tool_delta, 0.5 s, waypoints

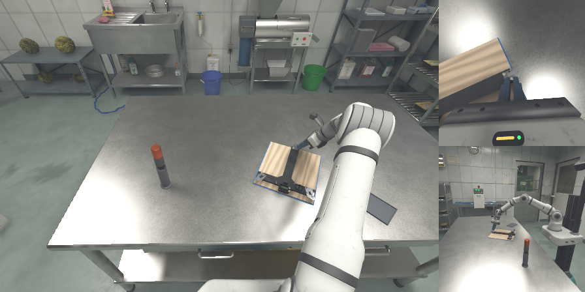R 388 688 732, -39 85 36, 70 2 71, 6. Base. Head 0 43. Camera 731, 0 69 73, 100 0 0

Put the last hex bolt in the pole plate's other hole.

R498500503500500500498 B500500500
